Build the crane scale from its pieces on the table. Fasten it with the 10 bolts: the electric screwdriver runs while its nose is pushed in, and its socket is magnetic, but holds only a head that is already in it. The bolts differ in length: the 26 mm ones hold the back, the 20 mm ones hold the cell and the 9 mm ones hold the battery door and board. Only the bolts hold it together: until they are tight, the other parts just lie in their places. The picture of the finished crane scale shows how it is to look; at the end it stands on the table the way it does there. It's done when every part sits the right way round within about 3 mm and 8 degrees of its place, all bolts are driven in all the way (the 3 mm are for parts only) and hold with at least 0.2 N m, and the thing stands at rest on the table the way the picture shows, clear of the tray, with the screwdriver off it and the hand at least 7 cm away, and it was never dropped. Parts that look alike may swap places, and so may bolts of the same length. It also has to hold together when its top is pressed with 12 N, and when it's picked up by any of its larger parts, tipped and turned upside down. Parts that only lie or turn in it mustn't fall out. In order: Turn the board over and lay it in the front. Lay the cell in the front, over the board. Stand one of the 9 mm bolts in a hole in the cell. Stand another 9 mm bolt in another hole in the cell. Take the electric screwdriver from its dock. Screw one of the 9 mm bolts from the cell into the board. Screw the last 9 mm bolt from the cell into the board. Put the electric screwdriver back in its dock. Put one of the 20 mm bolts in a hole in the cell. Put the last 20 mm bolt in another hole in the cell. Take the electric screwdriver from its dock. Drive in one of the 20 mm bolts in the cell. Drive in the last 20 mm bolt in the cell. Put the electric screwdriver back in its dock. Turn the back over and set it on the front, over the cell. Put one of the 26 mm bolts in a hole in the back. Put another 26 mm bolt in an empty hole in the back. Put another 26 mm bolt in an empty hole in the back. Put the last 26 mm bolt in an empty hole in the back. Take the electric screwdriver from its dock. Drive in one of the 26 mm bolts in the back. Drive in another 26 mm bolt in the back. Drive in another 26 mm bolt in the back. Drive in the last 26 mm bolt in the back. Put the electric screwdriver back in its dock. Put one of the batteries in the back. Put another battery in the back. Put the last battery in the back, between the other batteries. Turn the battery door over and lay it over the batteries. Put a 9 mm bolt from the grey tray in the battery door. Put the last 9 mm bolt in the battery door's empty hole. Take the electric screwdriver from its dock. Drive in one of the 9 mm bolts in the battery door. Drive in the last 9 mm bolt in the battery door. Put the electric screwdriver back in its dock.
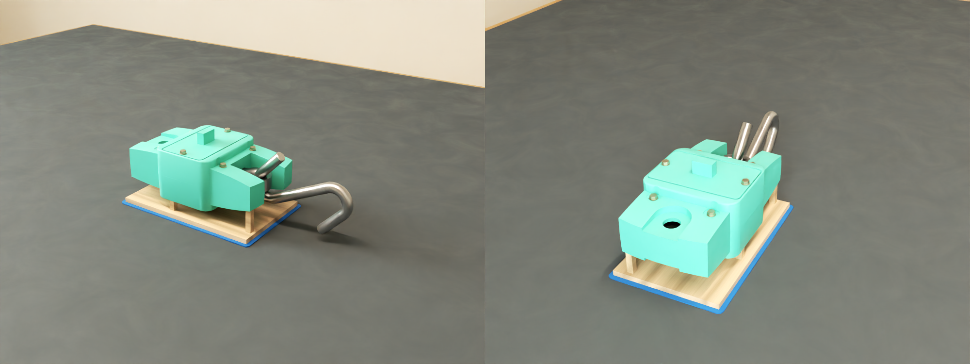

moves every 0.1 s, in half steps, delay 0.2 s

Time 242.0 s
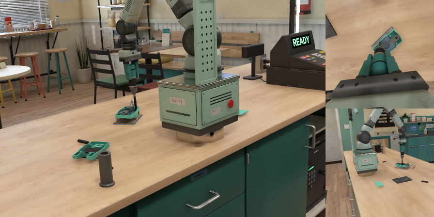C515 R464590730505600499430503428036e498468694

hold
hold
hold
hold
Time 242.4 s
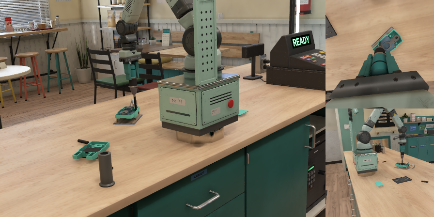C515 R464590730504600499430502428036e498468694

R500506500
R501506498502500501500
hold
R500506500
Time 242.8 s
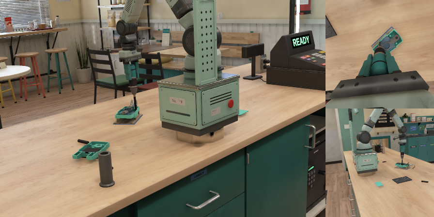C515 R464590730504600499430502428036e497468694

hold
hold
hold
hold
